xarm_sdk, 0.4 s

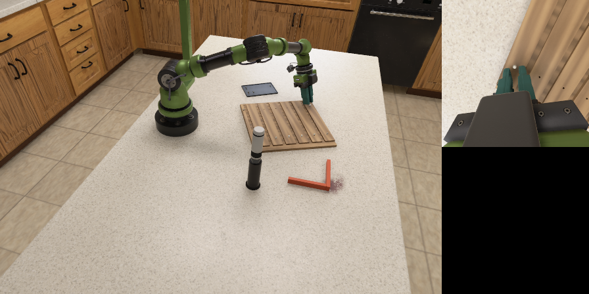R 483 276 38, 30 -18 -94, -52 -85 0, 14. Camera 465 -930 772, -22 72 -66, 95 30 1
arm.set_servo_cartesian([482.7, 275.6, 38.0, -179.8, -20.3, -31.5])
arm.set_gripper_position(127)

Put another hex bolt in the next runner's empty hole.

arm.set_servo_cartesian([461.8, 283.1, 61.9, -179.0, -15.1, -20.1])
